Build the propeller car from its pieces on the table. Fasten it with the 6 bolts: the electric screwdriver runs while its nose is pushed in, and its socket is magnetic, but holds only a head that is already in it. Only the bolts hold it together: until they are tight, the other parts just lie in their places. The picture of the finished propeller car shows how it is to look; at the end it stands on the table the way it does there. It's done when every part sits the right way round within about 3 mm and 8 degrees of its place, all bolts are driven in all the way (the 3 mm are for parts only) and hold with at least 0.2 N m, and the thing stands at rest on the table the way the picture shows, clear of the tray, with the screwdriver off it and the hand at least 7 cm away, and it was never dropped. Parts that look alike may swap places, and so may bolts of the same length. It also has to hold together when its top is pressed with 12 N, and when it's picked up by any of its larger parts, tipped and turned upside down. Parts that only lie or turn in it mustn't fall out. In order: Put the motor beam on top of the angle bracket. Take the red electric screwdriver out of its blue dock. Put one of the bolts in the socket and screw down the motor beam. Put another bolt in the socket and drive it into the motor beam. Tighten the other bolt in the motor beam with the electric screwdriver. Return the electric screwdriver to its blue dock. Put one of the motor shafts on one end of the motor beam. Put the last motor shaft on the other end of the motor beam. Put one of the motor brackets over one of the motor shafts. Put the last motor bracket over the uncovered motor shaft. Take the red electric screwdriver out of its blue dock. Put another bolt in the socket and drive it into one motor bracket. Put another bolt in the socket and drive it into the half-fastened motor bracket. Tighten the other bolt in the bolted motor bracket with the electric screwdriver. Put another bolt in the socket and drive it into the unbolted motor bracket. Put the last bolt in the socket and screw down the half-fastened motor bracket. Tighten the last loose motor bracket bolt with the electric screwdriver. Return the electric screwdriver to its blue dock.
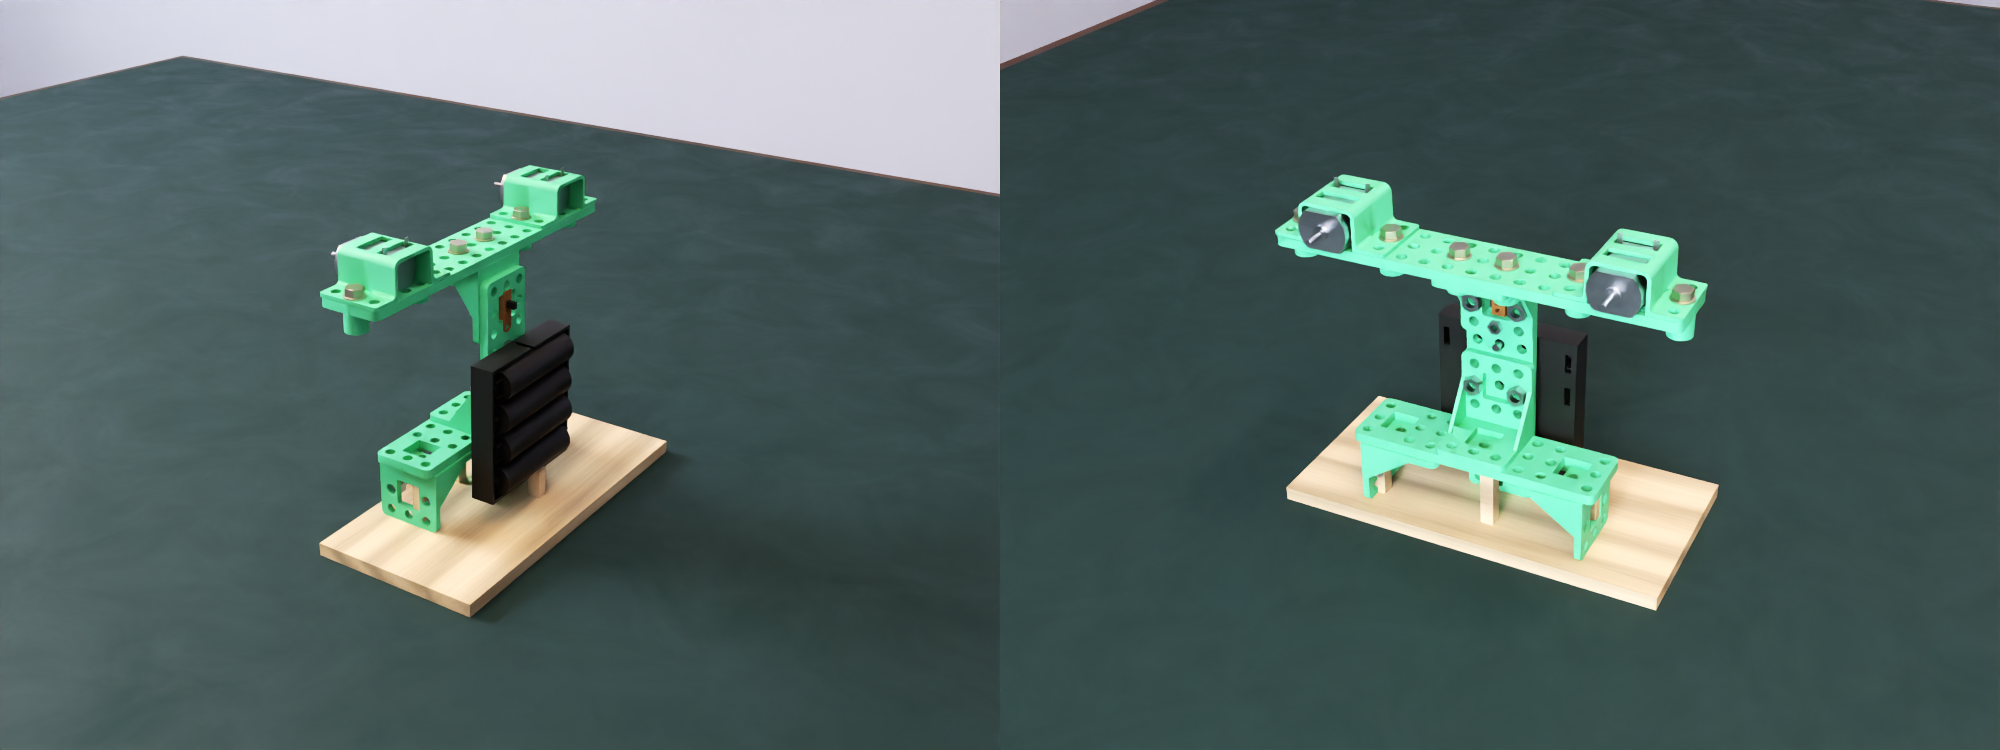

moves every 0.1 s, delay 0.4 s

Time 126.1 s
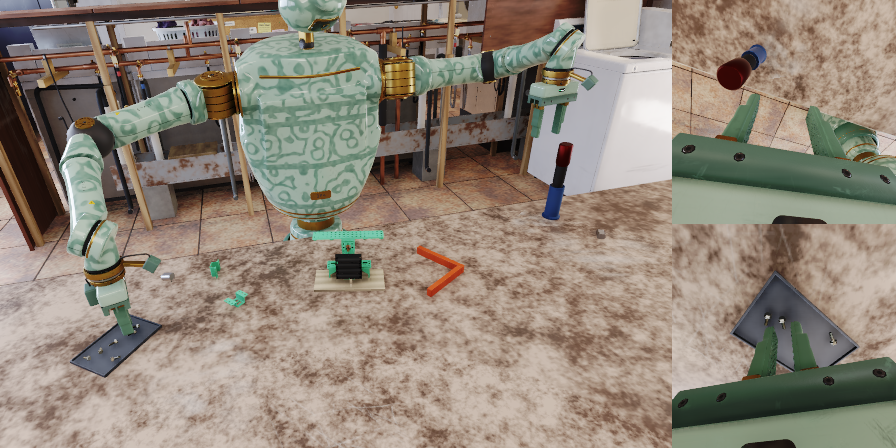C529 R386650422500600500548500412018e362569486 L634593528499600500406499467056e611561593

hold
hold
hold
hold
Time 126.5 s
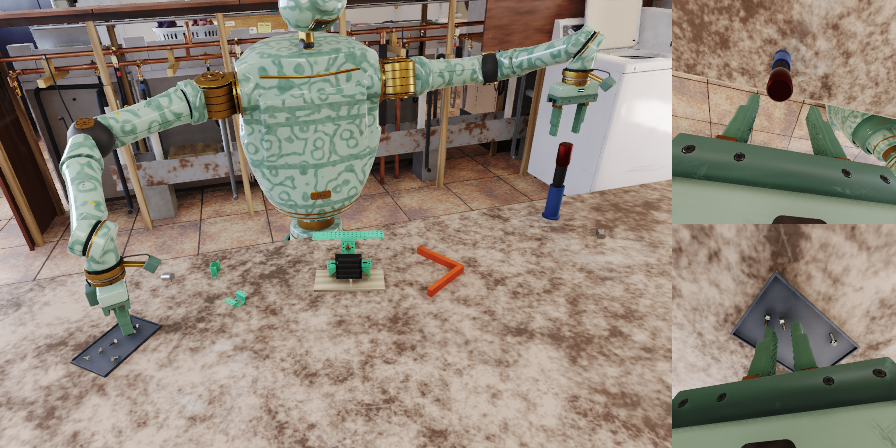C529 R386650422500600500548500412018e362569486 L648595533499600501402500478056e612562592

hold
hold
hold
hold
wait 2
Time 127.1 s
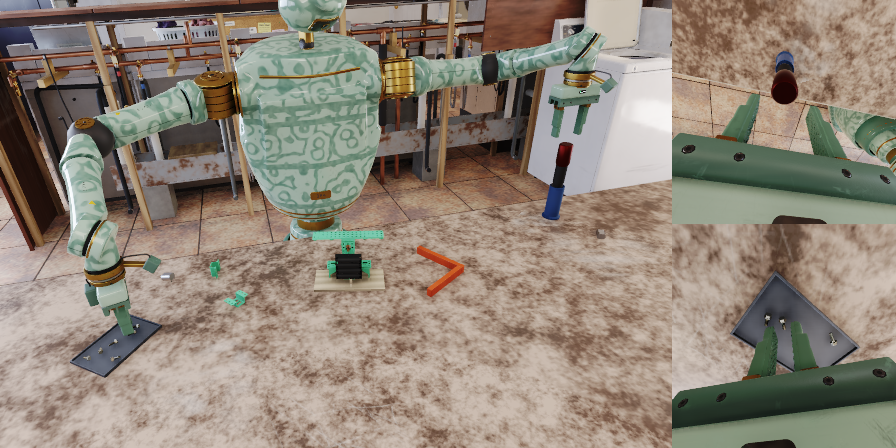C529 R386650422500600500548500412018e362569486 L648596534500600501402500478056e612562592

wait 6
L500501501
L500507500
L500514499
L500522499e499509502
Re500498499 L501528498
L502531497
L501529497
L500524498e499507500
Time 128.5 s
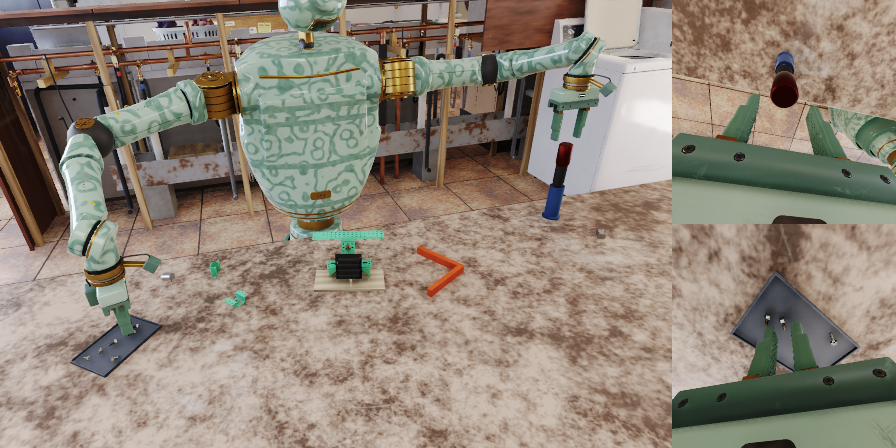C529 R386650422500600500548500412018e362569486 L649599533500600501402500478056e611563592

L501518499
L501513499
L500508500
L499504500
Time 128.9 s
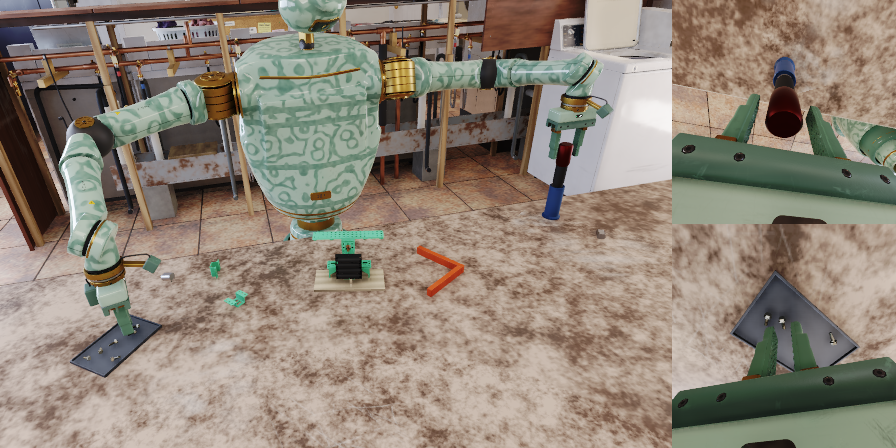C529 R386650422500600500548500412018e362568486 L649612532500600502402500479056e611566593

hold
L500500500
L500500501500501500460
L500500501500501500460
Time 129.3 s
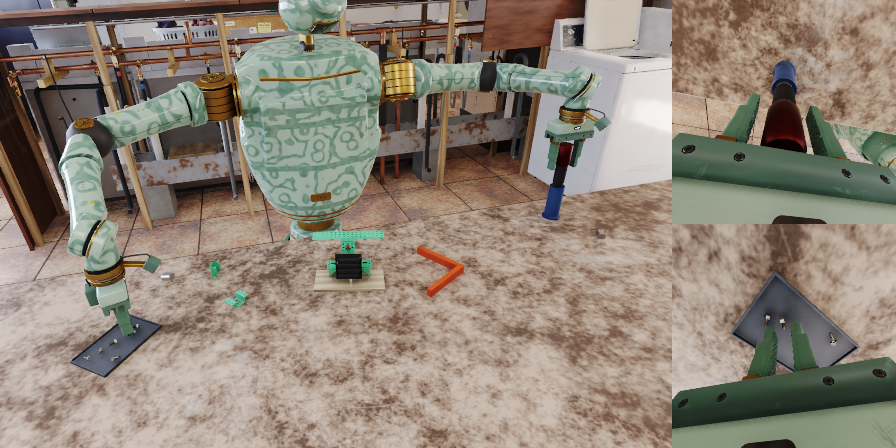C529 R386650422500600500548500412018e362569486 L649618532500600501402500479056e611567593

L500499500500500500460
hold
hold
hold
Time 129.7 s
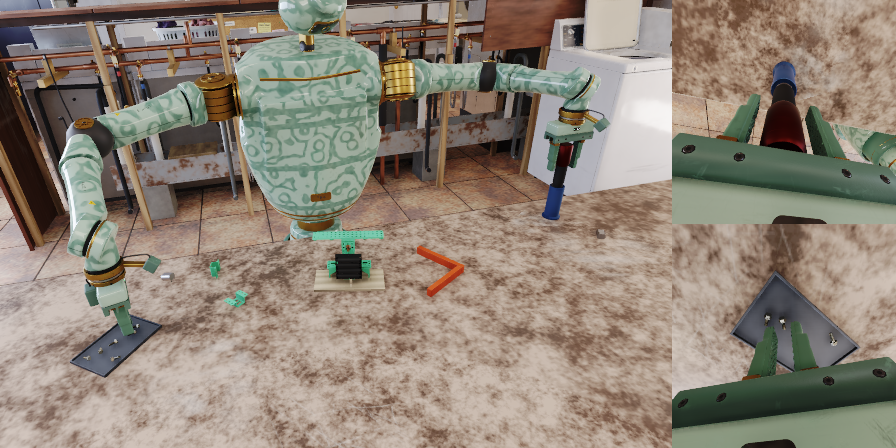C529 R386650422500600500548500412018e362569486 L649619532500600501402500479041e611567593

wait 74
R499500500500500500497
R498503500500502500509
R497507500500504500497
R497508499500504500500
R498507499500503500497
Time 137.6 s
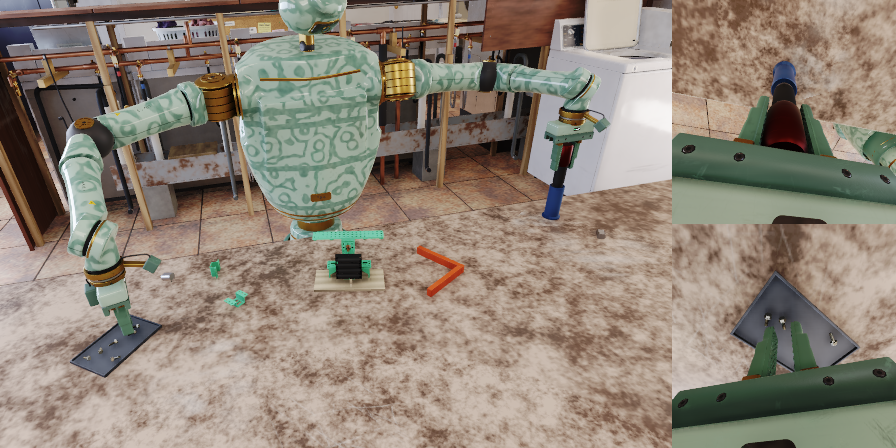C529 R386650422500600500548500412018e362569486 L649619532500600502402500479036e611567593

R499506500
R500504500
hold
hold
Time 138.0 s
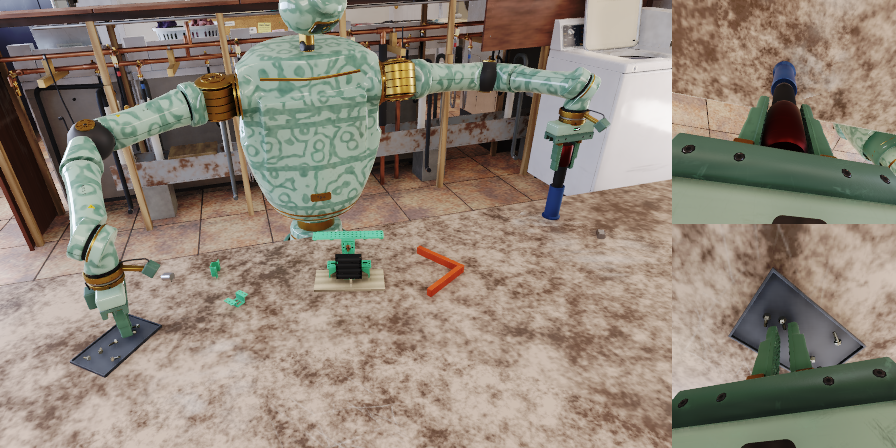C529 R385653422500600500544501410012e363570485 L649619532500600502402500479036e611567593

R500500500500500500497
hold
hold
hold
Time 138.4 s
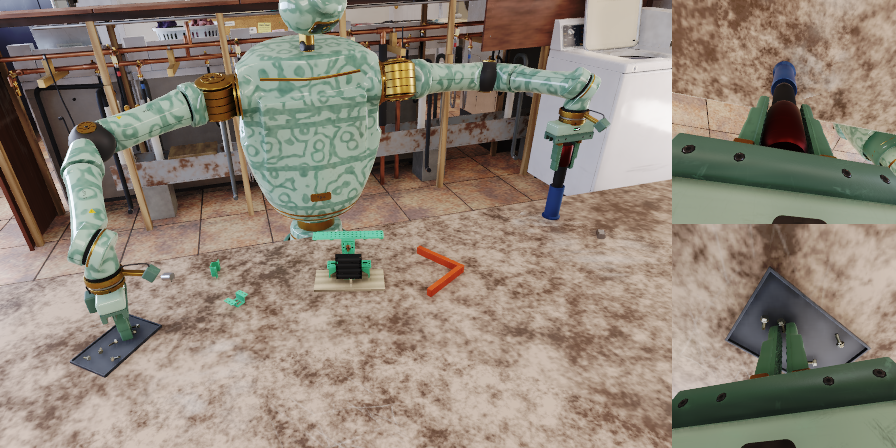C529 R385655422500600500543500410007e363571485 L649619532500600502402500479036e611567593

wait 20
R500495501 L500494500
R500487501 L500486500
R502481501500500498500 L500475501
R506478502500501494500 L500467501
